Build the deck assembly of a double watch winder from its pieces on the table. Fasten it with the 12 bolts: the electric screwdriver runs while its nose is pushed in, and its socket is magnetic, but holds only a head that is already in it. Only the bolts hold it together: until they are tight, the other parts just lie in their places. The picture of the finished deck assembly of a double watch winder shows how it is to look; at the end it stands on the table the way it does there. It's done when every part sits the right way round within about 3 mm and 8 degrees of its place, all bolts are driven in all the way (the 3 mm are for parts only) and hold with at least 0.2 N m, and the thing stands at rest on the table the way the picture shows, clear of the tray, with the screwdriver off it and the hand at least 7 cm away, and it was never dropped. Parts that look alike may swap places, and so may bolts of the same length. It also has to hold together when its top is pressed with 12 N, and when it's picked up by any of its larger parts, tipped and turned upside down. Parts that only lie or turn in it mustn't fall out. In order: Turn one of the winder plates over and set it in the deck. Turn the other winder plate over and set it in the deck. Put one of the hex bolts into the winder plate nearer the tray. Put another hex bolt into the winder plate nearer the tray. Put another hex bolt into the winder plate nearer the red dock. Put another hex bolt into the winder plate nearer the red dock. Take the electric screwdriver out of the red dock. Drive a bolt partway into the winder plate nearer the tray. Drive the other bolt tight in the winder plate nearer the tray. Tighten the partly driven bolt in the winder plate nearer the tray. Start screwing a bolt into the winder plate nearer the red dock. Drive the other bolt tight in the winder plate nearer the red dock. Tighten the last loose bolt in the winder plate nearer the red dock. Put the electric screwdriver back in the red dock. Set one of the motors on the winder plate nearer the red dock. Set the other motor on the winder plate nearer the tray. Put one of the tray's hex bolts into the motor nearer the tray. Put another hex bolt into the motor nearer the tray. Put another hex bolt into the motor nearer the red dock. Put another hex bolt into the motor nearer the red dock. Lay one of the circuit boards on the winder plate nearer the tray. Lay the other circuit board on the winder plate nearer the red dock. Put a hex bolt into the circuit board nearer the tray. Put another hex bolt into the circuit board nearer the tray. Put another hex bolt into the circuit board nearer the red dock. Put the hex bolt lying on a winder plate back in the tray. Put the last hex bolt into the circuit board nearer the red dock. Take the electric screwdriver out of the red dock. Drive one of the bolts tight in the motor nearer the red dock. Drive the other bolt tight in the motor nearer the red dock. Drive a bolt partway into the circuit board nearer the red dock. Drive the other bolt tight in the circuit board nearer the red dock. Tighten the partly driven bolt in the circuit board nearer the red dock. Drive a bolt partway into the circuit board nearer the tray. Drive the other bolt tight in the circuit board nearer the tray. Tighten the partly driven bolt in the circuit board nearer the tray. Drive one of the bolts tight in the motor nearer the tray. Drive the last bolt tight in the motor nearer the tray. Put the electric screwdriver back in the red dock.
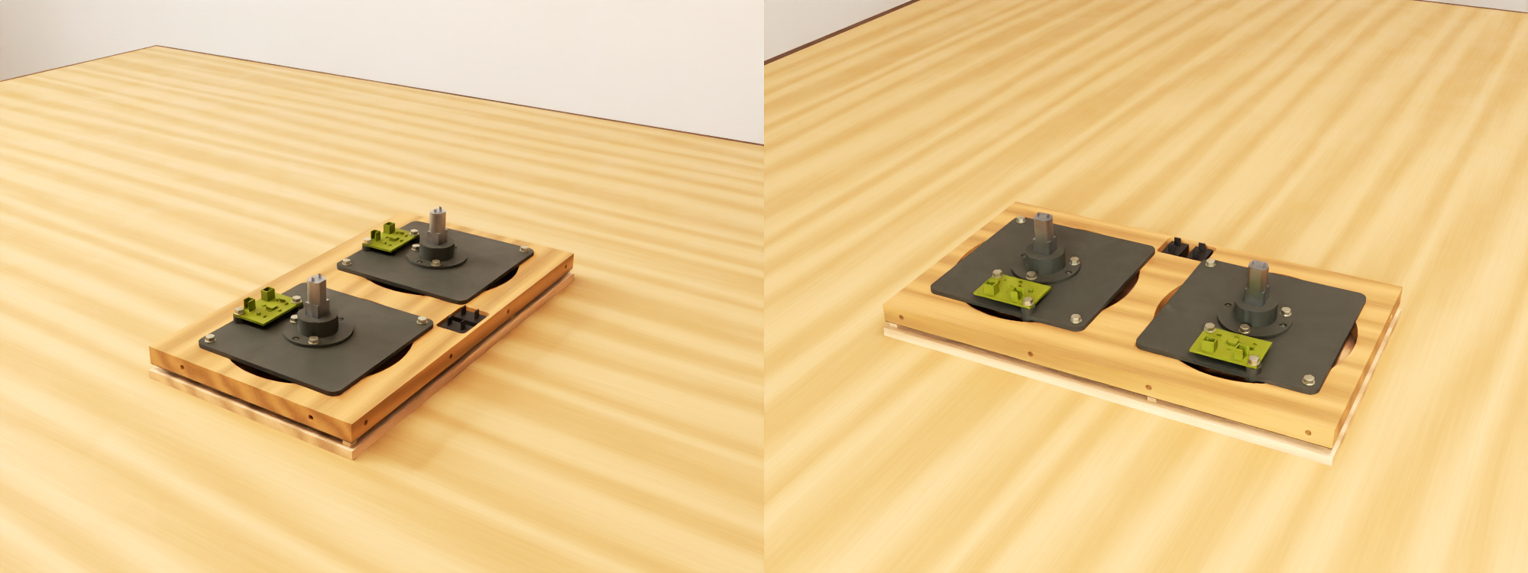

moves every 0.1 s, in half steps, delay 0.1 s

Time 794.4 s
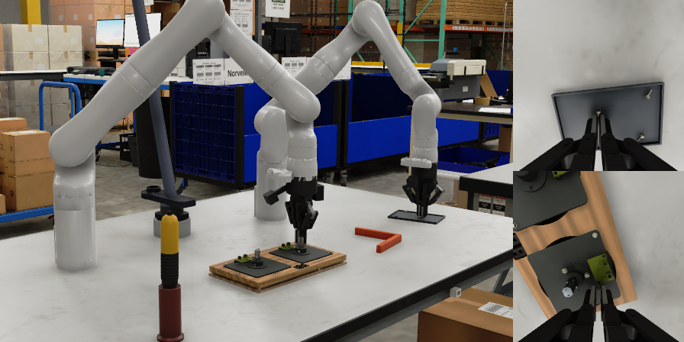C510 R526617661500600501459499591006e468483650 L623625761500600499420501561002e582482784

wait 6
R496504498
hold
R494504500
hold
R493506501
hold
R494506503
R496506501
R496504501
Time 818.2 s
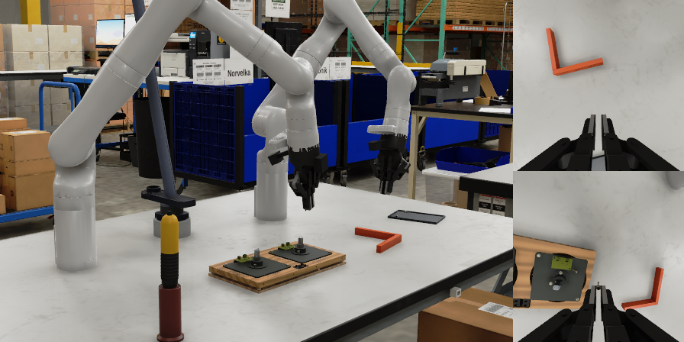C510 R529597666510598519541478588006e457473646 L593603741485596475435510575008e562473799

R460518475480428499500 L544518568513514488500
R460518475480426502500 L547522571513514488500
R457518474481426504500 L548524572515516489500
R464522479484436504500 L551526575515516489500
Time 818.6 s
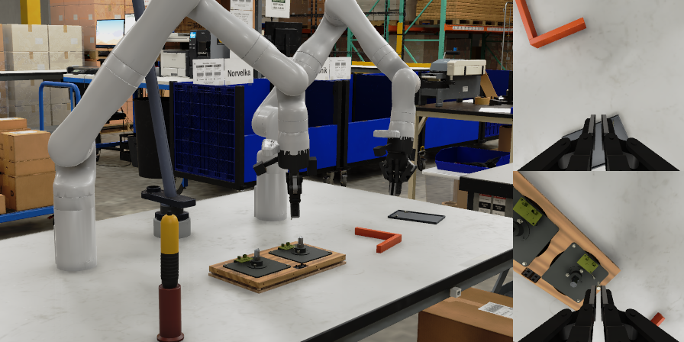C510 R520601661503600508488492599006e456472644 L603607756491598485444508583008e564475801

R475524485489454502500 L555526577515518489500
R486520494493474504500 L553528574515516489500
R492516497497490503500 L543532561513514491500
R497510500 L531536542510510493500
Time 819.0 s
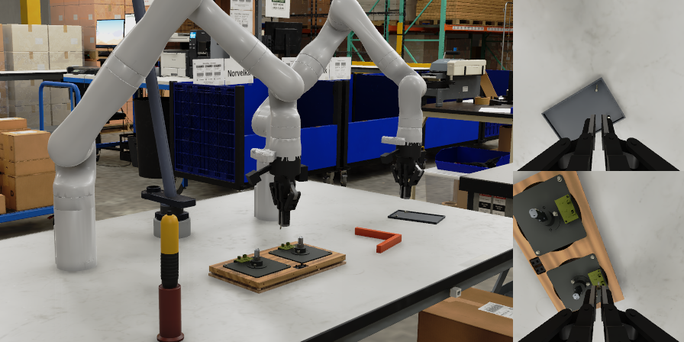C510 R515605658499600501459498591006e457474644 L614613772497600495455503589008e568479804

L518540522507506496500
L508532506
L501522499
hold
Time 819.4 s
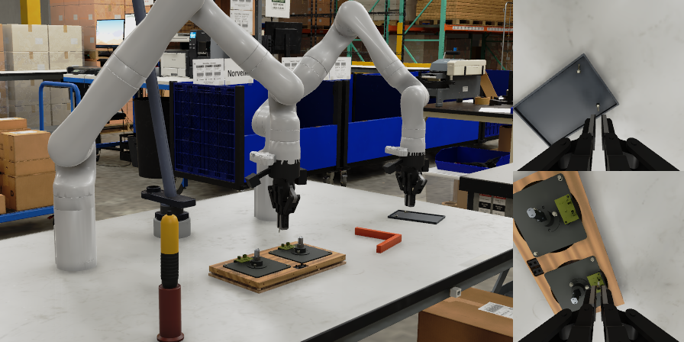C510 R515606658499600501459498591006e458474644 L618621777499600499459500591008e573483804

L499502501
hold
L500500500
hold
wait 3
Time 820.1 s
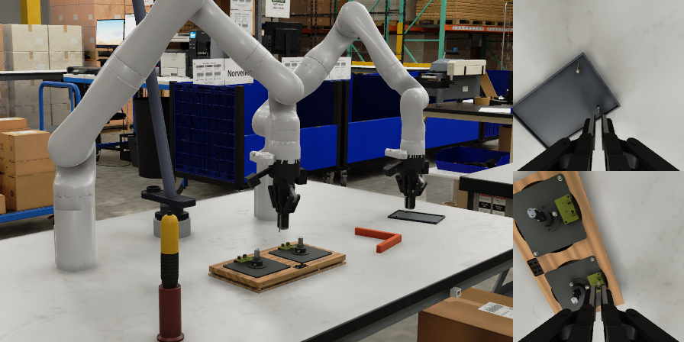C510 R515606658499600501459498591006e458474644 L618621777500600499459500591008e573483803

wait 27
R504502502
R511504503
R522506506
R532510511
R538514511
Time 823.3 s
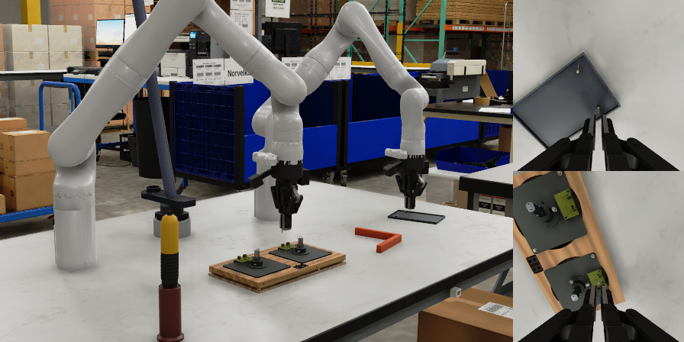C510 R519607659499600501459498591006e461476645 L618621777500600500459500591008e573483803

R534518510
R524520505
R511522503
R504518502
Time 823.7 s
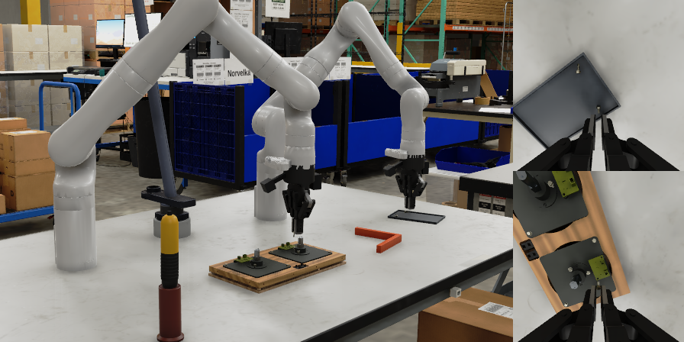C510 R525611661498600501459498591006e466481646 L618621777500600500459500591008e573483803

R501512501
R500506500499500499500
hold
R500500500
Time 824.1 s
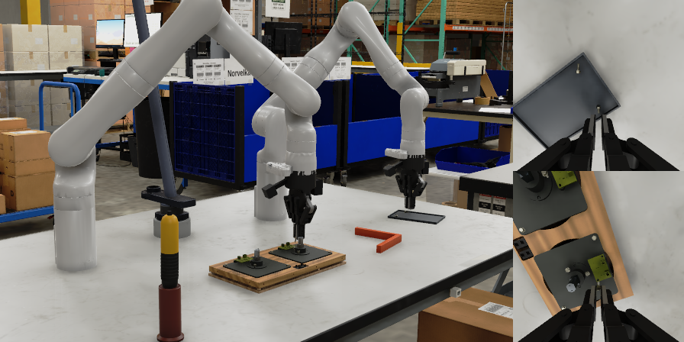C510 R525614661499600501459499591006e467482647 L618621777500600500459500591008e573483803

hold
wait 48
R501502501
R503504500
R503506500
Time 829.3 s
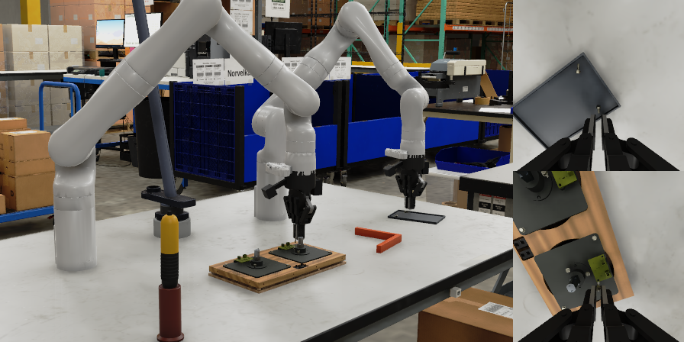C510 R525614661500600501459499591006e467482647 L618621777500600499459500591008e573483803

R500506500
R500504500
R500504500
hold
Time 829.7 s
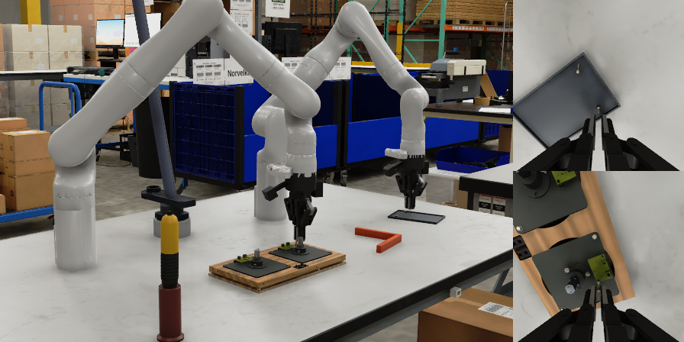C510 R525615661500600501459499591006e468482647 L618621777500600499459500591008e573483803

hold
hold
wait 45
L500500500500500500503
L497502497500498500503
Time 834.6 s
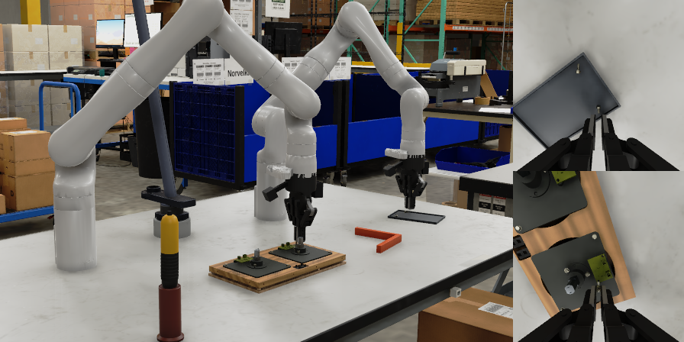C510 R525615661500600501459499591006e468482647 L618621777500600499459500591008e573483803

R501502501 L493504496500494500492
L492506494500492500500
R500502500 L492506491500492500500
R499502499 L492508491
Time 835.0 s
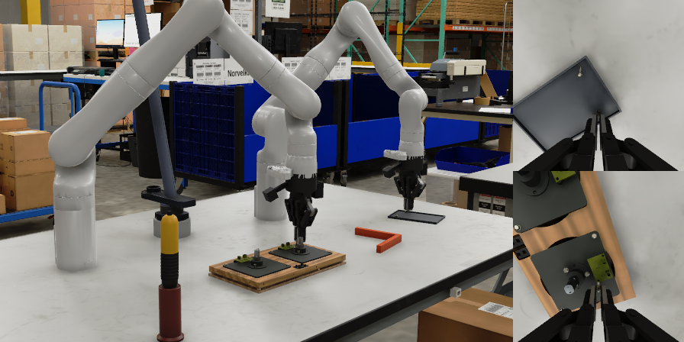C510 R526615661500600501459499591006e468483647 L616623775500600499454500589000e573483802

L493506496500498500500
R500504500 L490504495
L485504492
L479504489
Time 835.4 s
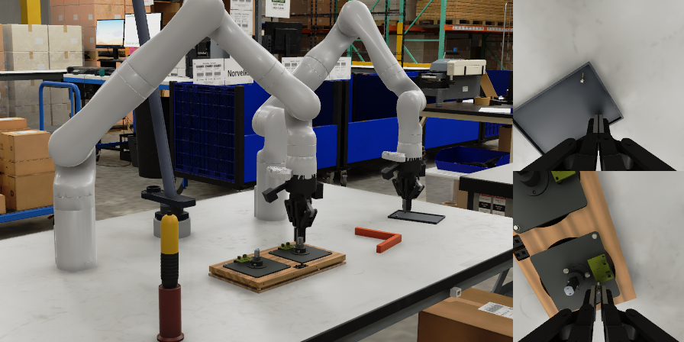C510 R525616661499600501459499591006e468483647 L614623774500600500453500588000e573482801

L478502488
L479504489
L486502491
L489500494
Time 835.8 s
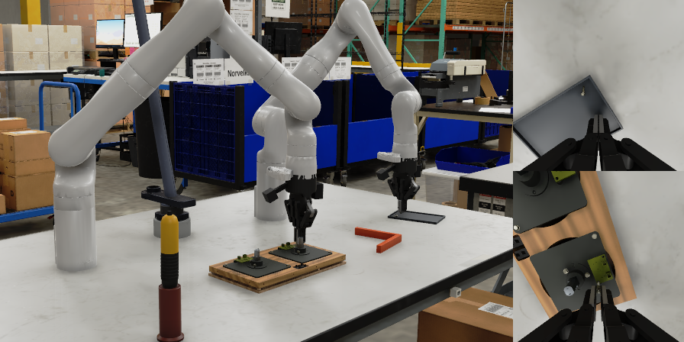C510 R525616661499600501459499591006e468483647 L610623772500600499453500588000e572480799

L494498497500500500514
L506494503500500500506
L512490510500500500509
L515490513
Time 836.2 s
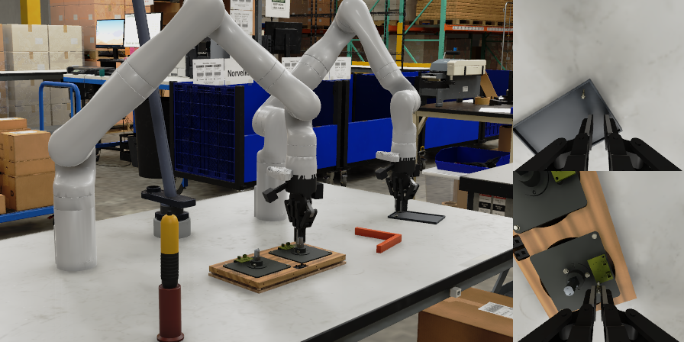C510 R525616661499600501459499591006e468483647 L611622773500600500453500588001e571480799

L517494512
L512498510
hold
L501500501
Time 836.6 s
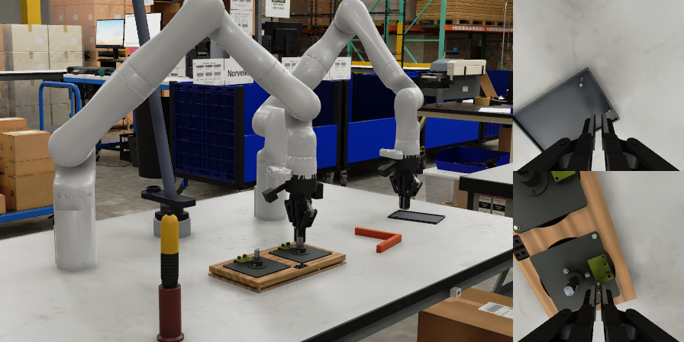C510 R525616661499600501459499591006e468483647 L613621774499600499453500588008e571480801

hold
hold
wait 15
L499498499500496500500
R500500500 L497496497500484500500
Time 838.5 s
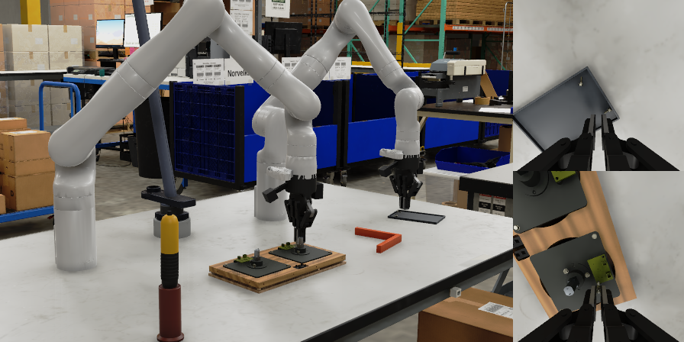C510 R525616661499600501459499591006e468483647 L613621775500600499453500588008e571480801

R500498500 L497492494500468500500e497484473
R500496500 L493490493500450500500e496472446
L492488491500438500500e494468432
R501496499 L492488491500432500500
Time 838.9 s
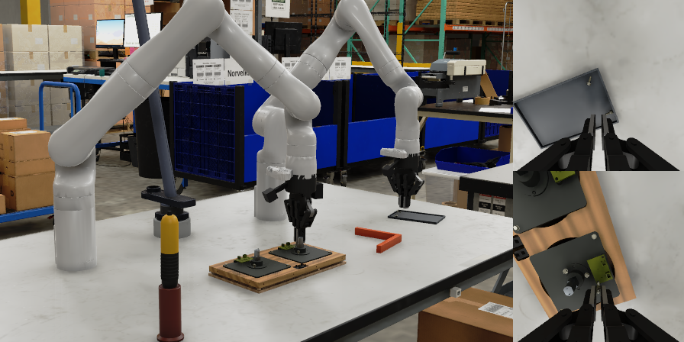C510 R525615661499600501459499591006e468483647 L612620773500600499430500571008e570475791

L493488490500432500500
L490490490500434500500
R500500500 L489492488500434500500
L488494490500432500500
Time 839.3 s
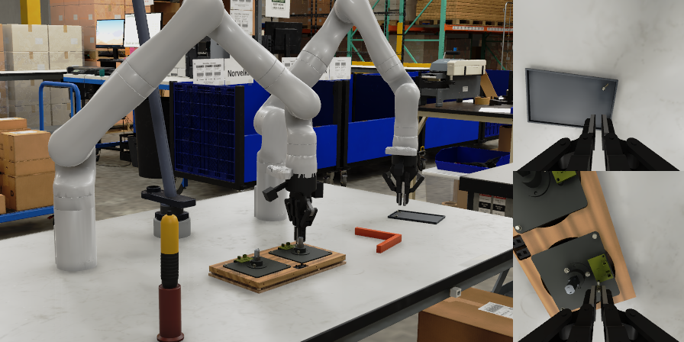C510 R525615661500600501459499591006e468483647 L610617771500600499404500528008e568471783

L490494490500432500500
L492496491500432500500
L492498491500434500500
L490498490500434500500
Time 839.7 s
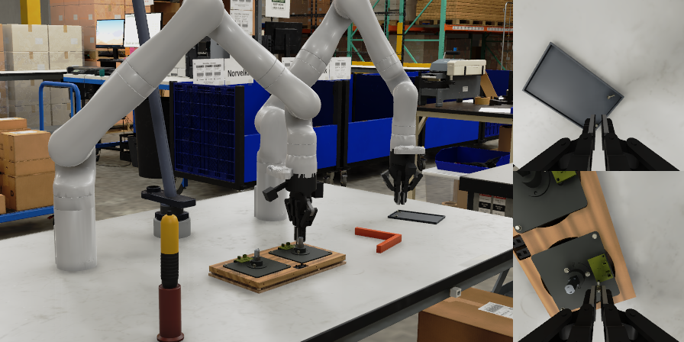C510 R526615661500600501459499591006e468483647 L608616769500600500403500477008e567469775

L490498490500432500500
L492498488500432500500
L493500490500432500500
L492502491500432500500
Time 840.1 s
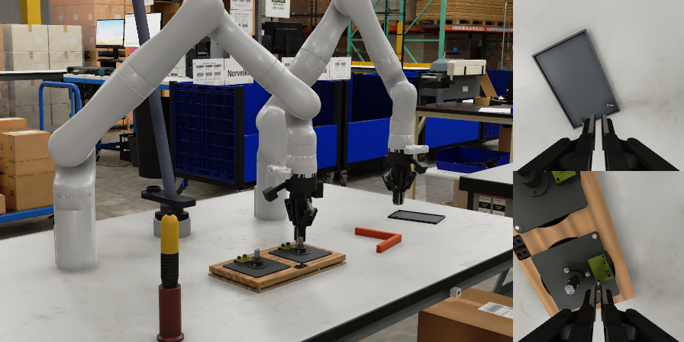C510 R525615661500600501459499591006e468483647 L606616766500600499427500432008e567468768

L492502491500432500500
L490502490500432500500
L490504490501432499500
L490506490501432501500
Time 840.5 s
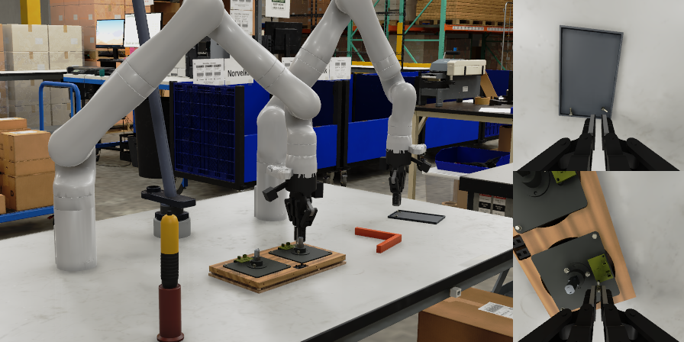C510 R525615661500600501459499591006e468483647 L604616764501600500470500405008e566468761

L490508490501432501500
L490510490500432500500
L490514490500438500500
L493518490500450500500
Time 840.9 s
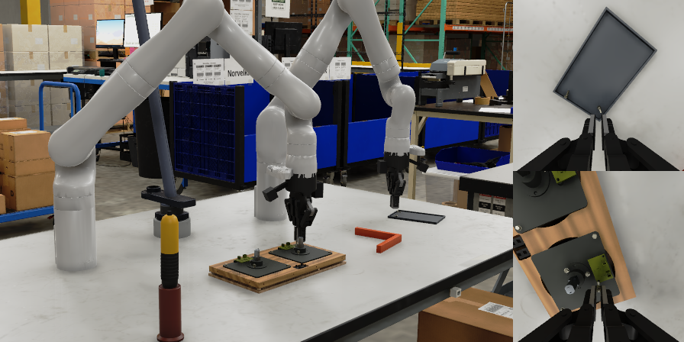C510 R525615661500600501459499591006e468483647 L602618762500600500521500402008e568469754

L496516493500470500500
L499510499500488500500
hold
hold
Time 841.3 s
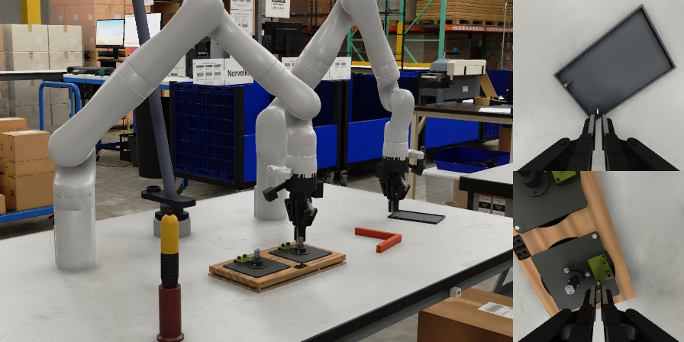C510 R525615661500600501459499591006e468483647 L602621761500600500540500408008e570470752

L500500500
hold
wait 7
L500500500500498500503
L503502503500498500503
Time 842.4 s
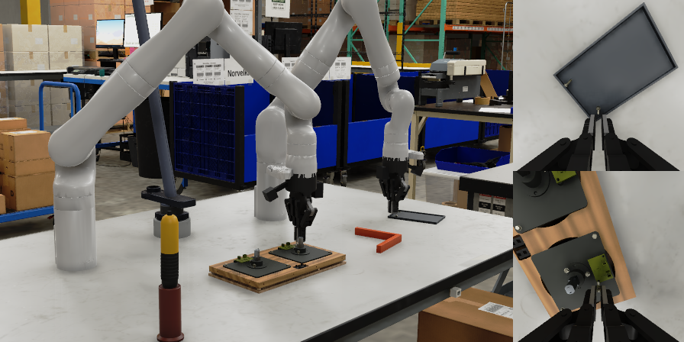C510 R525615661500600501459499591006e468483647 L602621761500600500540500408009e570470753

L505504506500500500491
L510506507
L511510506
L508510506
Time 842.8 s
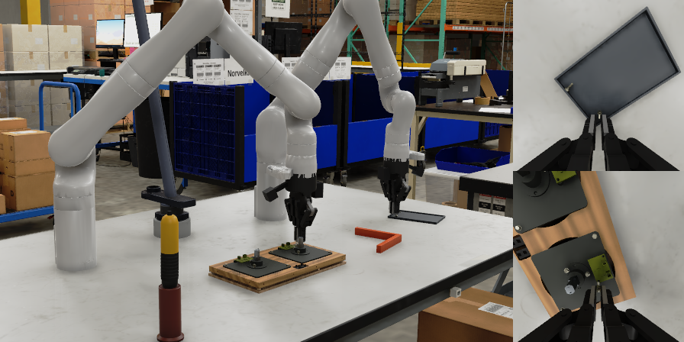C510 R525615661500600501459499591006e468483647 L604623762500600500540500408000e572471753

L507508504
L511506506
L515504508
L521504511
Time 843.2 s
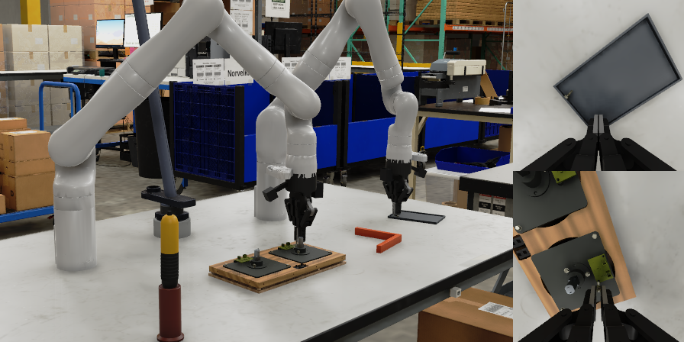C510 R525615661500600501459499591006e468483647 L606623763500600500540500408000e573472754

L521506511
L517506509
L515504508
L510502505
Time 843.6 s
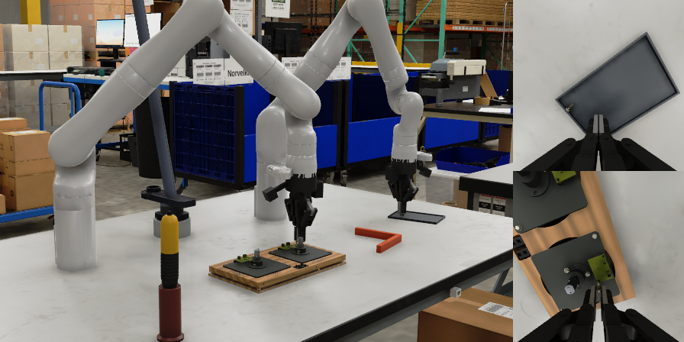C510 R525615661500600501459499591006e468483647 L610623765500600500540500408000e575474755

L504500502501500499514
L496496498500500500506
L490490493500500500509
L486490491
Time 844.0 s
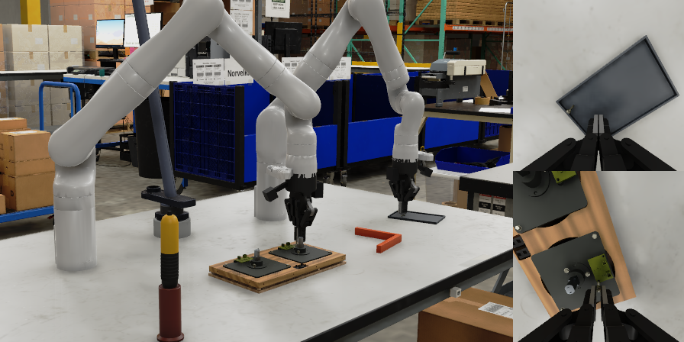C510 R525615661500600501459499591006e468483647 L610622765500600500540500408010e574473755

L483494488
L488496492
L495496494
hold
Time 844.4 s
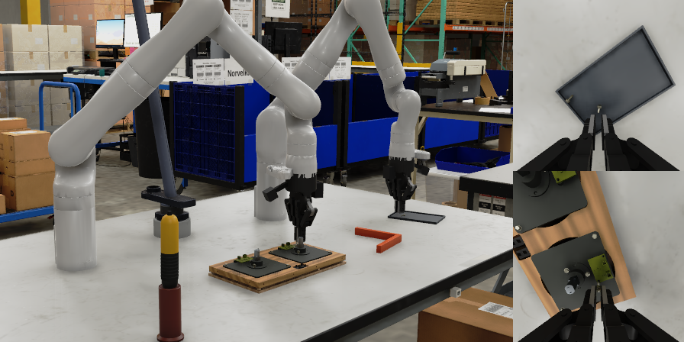C510 R525615661500600501459499591006e468483647 L607621763501600500540500408008e572471753

hold
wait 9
L500502503500506500500
L500506503500514500500
L501510501500520500500
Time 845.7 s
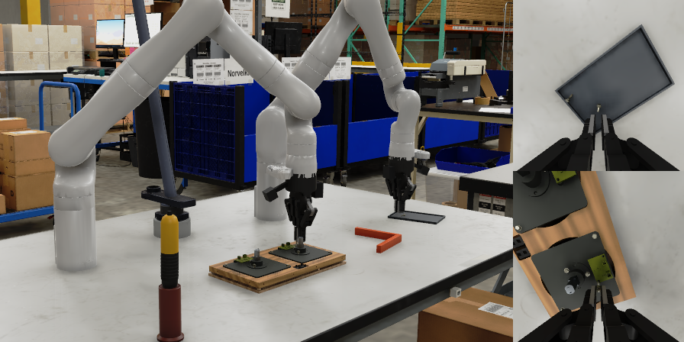C510 R525615661500600501459499591006e468483647 L607621763500600500537500407008e572472754

L504514502500524500500
L504514502500518500500
L501512501
L500508500
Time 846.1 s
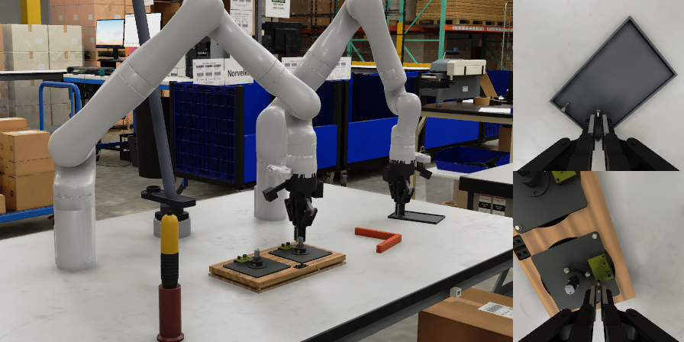C510 R525615661500600501459499591006e468483647 L608624763500600500524500403008e575473756

hold
hold
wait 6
L499504499500500500495
hold
